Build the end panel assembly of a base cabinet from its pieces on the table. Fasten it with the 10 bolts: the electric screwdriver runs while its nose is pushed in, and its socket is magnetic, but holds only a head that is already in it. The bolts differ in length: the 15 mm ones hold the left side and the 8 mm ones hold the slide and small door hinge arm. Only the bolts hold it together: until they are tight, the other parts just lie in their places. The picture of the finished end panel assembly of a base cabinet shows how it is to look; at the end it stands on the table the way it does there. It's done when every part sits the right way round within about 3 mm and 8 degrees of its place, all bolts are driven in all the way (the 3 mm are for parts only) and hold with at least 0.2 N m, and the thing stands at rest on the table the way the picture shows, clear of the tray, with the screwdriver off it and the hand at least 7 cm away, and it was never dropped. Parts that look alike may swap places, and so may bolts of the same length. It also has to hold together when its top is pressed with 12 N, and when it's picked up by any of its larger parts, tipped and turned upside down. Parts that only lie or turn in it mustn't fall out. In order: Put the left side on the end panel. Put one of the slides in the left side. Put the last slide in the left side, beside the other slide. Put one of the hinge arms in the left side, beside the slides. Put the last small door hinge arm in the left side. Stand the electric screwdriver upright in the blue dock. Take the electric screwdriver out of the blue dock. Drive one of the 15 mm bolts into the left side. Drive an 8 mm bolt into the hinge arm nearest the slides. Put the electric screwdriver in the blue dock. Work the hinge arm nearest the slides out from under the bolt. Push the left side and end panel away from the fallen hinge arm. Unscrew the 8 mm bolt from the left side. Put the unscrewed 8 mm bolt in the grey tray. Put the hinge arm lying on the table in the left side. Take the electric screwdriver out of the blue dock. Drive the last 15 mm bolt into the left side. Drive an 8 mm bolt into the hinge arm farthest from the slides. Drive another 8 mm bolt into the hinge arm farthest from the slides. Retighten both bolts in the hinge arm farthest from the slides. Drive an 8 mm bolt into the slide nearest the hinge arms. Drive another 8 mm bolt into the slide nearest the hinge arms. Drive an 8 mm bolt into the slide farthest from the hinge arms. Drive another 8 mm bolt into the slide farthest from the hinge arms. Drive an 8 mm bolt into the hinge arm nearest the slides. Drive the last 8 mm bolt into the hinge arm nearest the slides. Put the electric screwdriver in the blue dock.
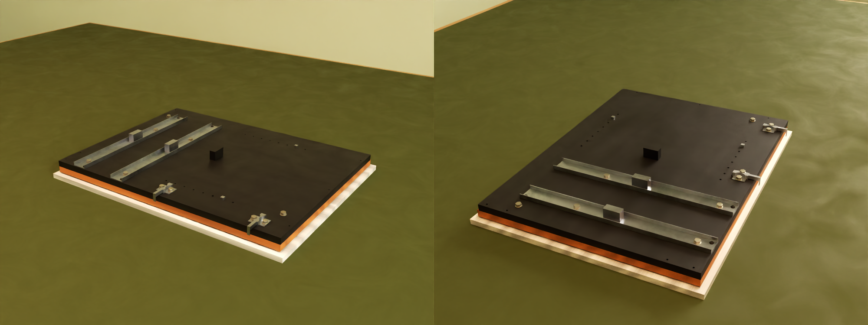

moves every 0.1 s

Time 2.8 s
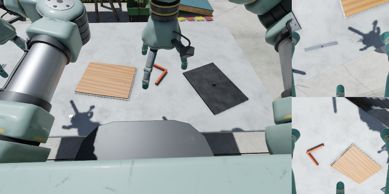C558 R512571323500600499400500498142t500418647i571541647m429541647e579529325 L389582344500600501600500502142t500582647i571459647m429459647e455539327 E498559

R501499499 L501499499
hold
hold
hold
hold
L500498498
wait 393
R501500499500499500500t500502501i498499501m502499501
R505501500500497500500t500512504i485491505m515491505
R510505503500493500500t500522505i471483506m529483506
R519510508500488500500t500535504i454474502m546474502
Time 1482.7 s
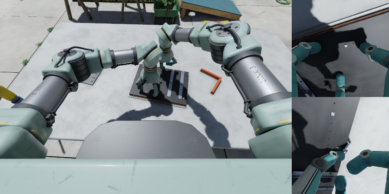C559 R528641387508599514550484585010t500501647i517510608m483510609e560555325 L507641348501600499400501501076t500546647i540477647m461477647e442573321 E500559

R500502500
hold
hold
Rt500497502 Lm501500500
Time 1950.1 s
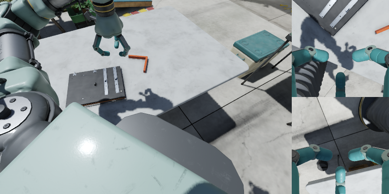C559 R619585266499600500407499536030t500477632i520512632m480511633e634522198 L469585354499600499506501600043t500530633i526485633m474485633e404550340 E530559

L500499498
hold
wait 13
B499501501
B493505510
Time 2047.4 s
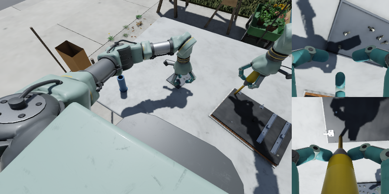C559 R619615345501600498402501482028t500477631i520509632m483513631e605535279 L547639364515598492491509599043t500530633i526485633m474485633e472579346 E530559

Rt501519487m520484482e503521499
Rt501519487i473486478
R500501497t501519487
R500485496t501519487
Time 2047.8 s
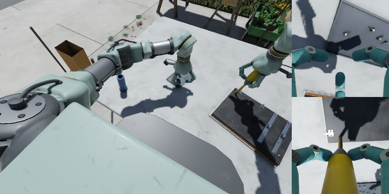C559 R619614345502600498402501483028t500477631i520510632m483512631e607537278 L547638364515598492491509599043t500530633i526485633m474485633e471579346 E530559

R500469496t501519487i473485477m520484482 L500498499
R499466497t501519487i472485476
R499468498t501520487i471483473
Rt501520486i471484473
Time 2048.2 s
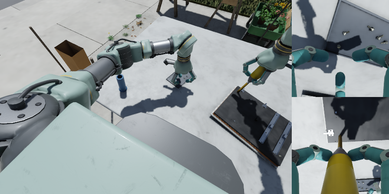C559 R622617344501600497401501484028t500477631i519511632m482511632e609541276 L551646365515599492492510599043t500530633i526485633m474485633e474586347 E530559

Rt501520486i472484474
Rt501520486
Rt501520486
Rt501520486
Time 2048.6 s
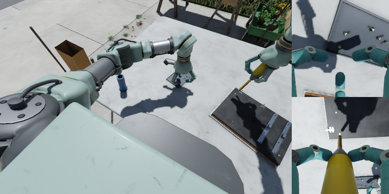C559 R619605345502600498401501483028t500477631i518511632m481511632e607531277 L547638364515598492491509599043t500530633i526485633m474485633e471578346 E530559

Rt501520486
Rt501520486
Rt501520486
Rt501520486
Rt501520486
Rt501520486i473483473
Rt501520486
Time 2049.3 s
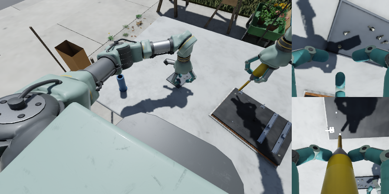C559 R618605345502600498401501483028t500477631i518511632m481511632e607531276 L547638364515598492491509599043t500530633i526485633m474485633e471578346 E530559

Rt501520486i473483474
Rt501520486m522486482
Rt501520486
Rt501520486
Rt501520486
Rt501520486
Rt501520486
Rt501520486
Rt501520486
Rt501520486
Rt501520486
Rt501520486
Rt501520486
Rt501520486
Rt501520486
Rt501520486i473482474
Rt501520486
Rt501520486
Rt501520486i473483474
Rt501520486
Rt501520486
Rt501520486m522487482
Rt501520486
Rt501520486
Rt501520486
Rt501520486
Rt501520486
Rt501520486
Rt501520486
Rt501520486
Rt501520486
Rt501520486
Rt501520486
Rt501520486
Rt501520486
Rt501520486
Rt501520486
Rt501520486
Rt501520486
Rt501520486
Rt501520486m522486483
Rt501520486
Rt501520486
Rt501520486
Rt501520486
Rt501520486
Rt501520486
Rt501520486
Rt501520486
Rt501520486
Rt501520486
Rt501520486
Rt501520486i473482474
Rt501520486
Rt501520486
Rt501520486
Rt501520486
Rt501520486
Rt501520486
Rt501520486
Rt501520486
Rt501520486
Rt501520486
Rt501520486
Rt501520486 Lt500496500i498501500m502502500
Rt501520486 L499499499t500495500i496502500m505503500
Rt501520486 L499500499500499500500t500494500i494504500m507504500
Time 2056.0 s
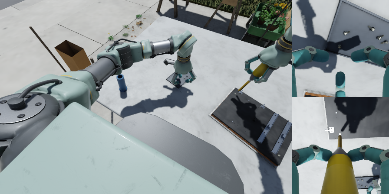C559 R618605345502600498402501483028t500477632i519511632m481511632e607531276 L547638364515598492491509599039t500527633i524486633m476486633e471578346 E530559

Rt501520486 L499502498500498500500t500496500i496502500m505503500
Rt501520486 L499504497500497500500t500494500i494503500m506504500
Rt501520486 L499505497500497500500t500490500i490505500m505503500
Rt501520486m521486483 L499506497501496500500t500490500i491505500m505503500
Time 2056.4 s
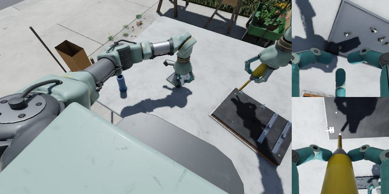C559 R618605345502600498402501483028t500477632i519511632m481511632e607531276 L547639364515598492489510599024t500520633i518490633m483490633e471579345 E530559

Rt501520486 L499506498501496500500t500495500i496503500m505503500
Rt501520486 L499507498t500498500i497502500m505503500
Rt501520486 L499507498500497500500t500498498i495503497m506503497
Rt501520486 L499507498t500492494i487508490m512507490
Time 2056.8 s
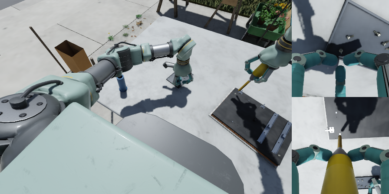C559 R618605345502600498402501483028t500477632i519511632m481511632e607531276 L547642363515599493485509598011t500514632i512493633m488493633e471581344 E530559

Rt501520486 L499506499t500487491i481511485m517510485
Rt501520486 L499504499t500490494i487507490m512507490
Rt501520486 Lt500504504i505497505m496497505
Rt501520486
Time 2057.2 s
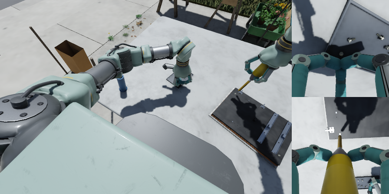C559 R618605345502600498401501483028t500477632i519511632m481511632e607531276 L547644363516599493484509598000t500508629i506497628m493497628e471582344 E530559

Rt501520486
Rt501520486 Li503498502
Rt501520486 Lm499499500
Rt501520486
Rt501520486
Rt501520486
Rt501520486
Rt501520486 L500499499
Rt501520486 L500500500
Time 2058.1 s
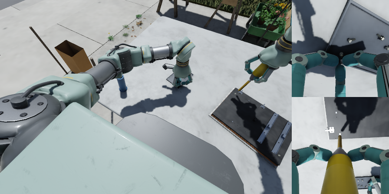C559 R618605345502600498402501483028t500477632i519511632m481511632e607531276 L547644363516599493484509598008t500513633i511494633m489494632e471582344 E530559

L500501500
L499502500
L499502499
L499502499
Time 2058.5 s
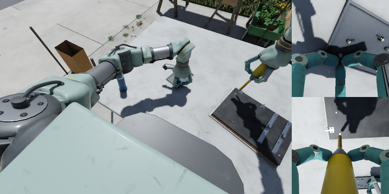C559 R618605345502600498402501483028t500477632i519511632m481511632e607531276 L547645364515599493484509598008t500513633i511494633m489494632e471582344 E530559

hold
L500501499
Rm521487483 L500501499
L499502499
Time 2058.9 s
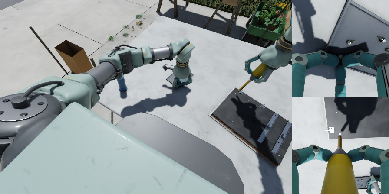C559 R618605345502600498402501483028t500477632i519511632m481511632e607531276 L547645364516599493484509598008t500513633i510494633m489494632e471583343 E530559

hold
L499498499
Rt501520486
Rt501520486 Lm500500501
Rt501520486
Rt501520486 Li501499500
Rt501520486
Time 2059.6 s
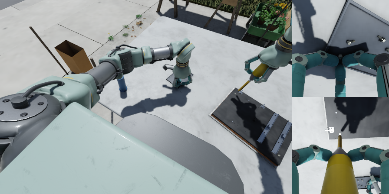C559 R618605345502600498402501483028t500477631i519511632m481511632e607531276 L547645364515599493484509598008t500513633i511494633m490494633e471583343 E530559

Rt501520486
Rt501520486
Rt501520486 Lt500497500i497502500m503502500
Rt501520486 Lt500495500i496503500m504503500
Rt501520486 Lt500495500m504503500
Rt501520486 Lt500495500i496503500m505502500
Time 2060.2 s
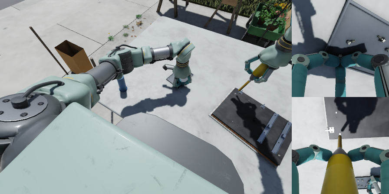C559 R618605345502600498402501483028t500477631i519511632m481511632e607531277 L547645364516599493484509598002t500509633i508495633m493496633e471583343 E530559

Rt501520486 Lt500499499i499501499m501500499
Rt501520486 Lt500498497i496503496m503502497
Rt501520486 Lt500496497i494503496m506503496
Rt501520486 Lt500495497i494503496m506504496
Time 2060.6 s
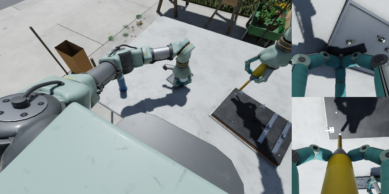C559 R618605345502600498401501483028t500477631i519511632m481511632e607531276 L547645364515599493484509598000t500508632i507496632m493496632e471583343 E530559

Rt501520486 Lt500494497i493503496m507504496
Rt501520486 Li494503496m507505495
Rt501520486 Li494503496
Rt501520486 Lm507505495
Rt501520486
Rt501520486
Rt501520486
Rt501520486
Rt501520486 L499498499t500496497i496502497m505504496
Rt501520486 L499497499t500498499i498500499m502502498
Rt501520486 L499495499t500509500i508495500m492496499
Rt501520486m521487484 L498493498t500506500i505496501m494497500
Rt501520486 L498490498t500509500i508495500m492496500
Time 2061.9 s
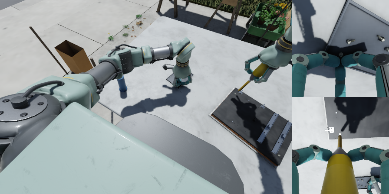C559 R618605345502600498401501483028t500477631i519511632m481511632e607531276 L547645364516599493484509598008t500513632i510494632m490494632e471582344 E530559

Rt501520486 L499488498t500506501i506496501m494497501
Rt501520486 L499487499t500508500i508495500m492496500
Rt501520486 L499487499t500514501i512493500m488493500
Rt501520486 L499488499
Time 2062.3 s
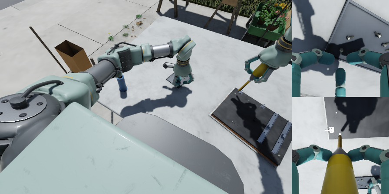C559 R618605345502600498402501483028t500477631i519511632m481511632e607531276 L547641364516599493484509598027t500522633i519489632m481489632e471581345 E530559

Rt501520486 L500488499
Rt501520486 L500490498t500502499
Rt501520486 L500492498
Rt501520486 L499494498t500500499
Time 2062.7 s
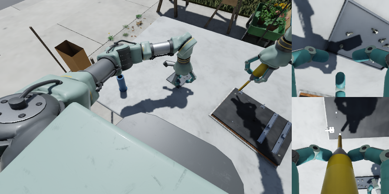C559 R618605345502600498402501483028t500477631i519511632m481511632e607531276 L547639363516599493484509598043t500530633i525485632m475485632e470579345 E530559

Rt501521486 L499496499
Rt501521486
Rt501520486
Ri474482474
hold
Rt501521485i473482473
Rt501521485
Rt501520486i474482474
Rt501520486
Rt501520486
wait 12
Rm521486484
hold
hold
Rt501520485i473482473
Rt501520486
Rt501520486 Lt500494500i496502500m504502500
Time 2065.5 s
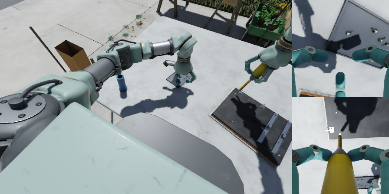C559 R618605345502600498402501483028t500477632i519510632m481511632e607531276 L547638364516599493484509598043t500530632i526485632m474485632e470579345 E530559

Rt501520486 L499499499500501500500
Rt501520486 L499501499500502500500t500494500i492505500m508505500
Rt501520486 L498502499500504500500t500496500i496503500m504502500
Rt501520486 L498504499500505500500t500493500i493504500m507504500
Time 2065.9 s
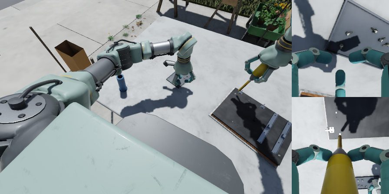C559 R618605345502600498402501483028t500477632i519510632m481511632e607531276 L547638364515599493485509598031t500524632i520488632m479488633e471579345 E530559

Rt501520486 L497505499500506500500t500491500i496502500
Rt501520486 L497506500500507500500t500491500i496502500
Rt501520486 L498506499500506500500t500498500i496502500m504503500
Rt501520486 L498506499500506499500t500497500i496503500m504503500
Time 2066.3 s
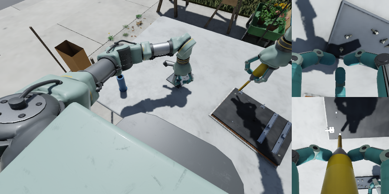C559 R618605345502600498402501483028t500477632i519510632m481511632e607531276 L546641364515599492492509599016t500514633i515491632m485491633e471579345 E530559

Rt501520486 L499507499i496503500m504502500
Rt501520486 L499507500t500497498i496502497m504502497
Rt501520486 L499505500501501500500t500491494i489506491m511506491
Rt501520486 L499503499t500487491i484509486m517510486
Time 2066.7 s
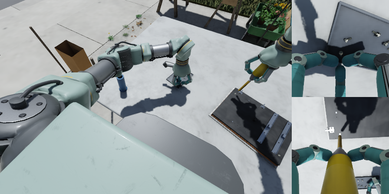C559 R618605345502600498402501483028t500477632i519510632m481511632e607531276 L546643364515598491496510599005t500511631i509495630m491495630e471581345 E530559

Rt501520486 Lt500490494i488507491m512507491
Rt501520486 Lt500505504i504498505m495497505
Rt501520486 Lt500505504
Rt501520486 L499499499
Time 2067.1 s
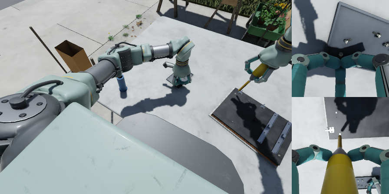C559 R618605345502600498402501483028t500477632i519510632m481511632e607531276 L546644364515599492496509600001t500509630i507496629m493496630e471581344 E530559

Rt501520486
Rt501520486
Rt501520486
Rt501520486
Rt501520486
Rt501520486 L499499499
Rt501520486 L499500499
Rt501520486 L499501499
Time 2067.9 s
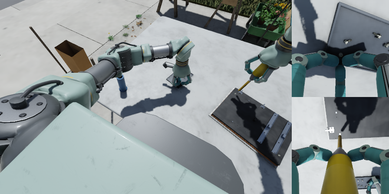C559 R618605345502600498402501483028t500477632i519510632m481511632e607531276 L546644364515599492496509600008t500512632i510494632m489494633e471581344 E530559

Rt501520486 L499502499
Rt501520486 L499502499
Rt501520486
Rt501520486 L499501499
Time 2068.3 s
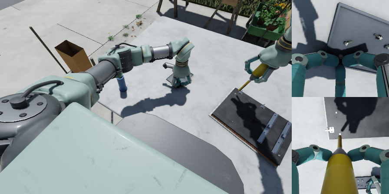C559 R618605345502600498402501483028t500477632i519510632m481511632e607531276 L546645364515599492496509600008t500512632i510494632m489494633e471581344 E530559

Rt501520486 L499501499
Rt501520486 L499502499
Rt501520486
Rt501520486 L499498499i501499501
Rt501520486
Rt501520486 Li502499501
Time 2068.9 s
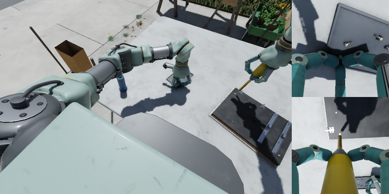C559 R618605345502600498401501483028t500477632i519510632m481511632e607531277 L546645364515599492496509600008t500512632i510494632m489494633e471582344 E530559

Rt501520485
Rt501520485
Rt501520486
Rt501520486 Li501500501
Rt501521485 L499499499i501500501
Rt501521485
Rt501520486 Lt500495500i496502500m504502500
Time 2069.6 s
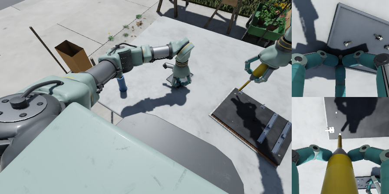C559 R618605345502600498401501483028t500477632i519510632m481511632e607531277 L546645364515599492496509600009t500512632i511494633m489494633e471581344 E530559

Rt501520486 Li496503500
Rt501520486 Li496503500m504503500
Rt501521485 Lt500498500i498501500m504503500
Rt501521485 Lt500501500i501500500m504503500
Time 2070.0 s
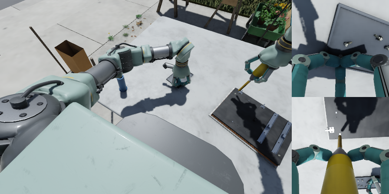C559 R618605345502600498401501483028t500477632i519510632m481511632e607531277 L546645364515599492496509600001t500508633i507496633m493496633e471581344 E530559

Rt501520485 Lt500498499i497502498m502501498
Rt501520486 Lt500495497i494503496m505503496
Rt501520486 Li493504496m505503495
Rt501520485 Li495503496m504503496
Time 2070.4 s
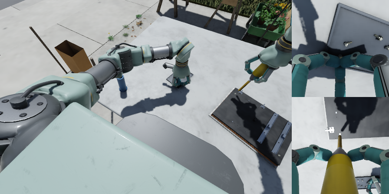C559 R618605345502600498402501483028t500477632i519510632m481511632e607531277 L546645364515599492496509600000t500508633i507496633m494496633e471582344 E530559

Rt501521485
Rt501521485
Rt501520486
Rt501520486
hold
Rt501521485
Rt501521485
Rt501520485
Rt501520486
Rt501520486
Rt501520485
Rt501521485
Rt501521485
Rt501520486
Rt501520486
hold
Rt501521485
Rt501521485
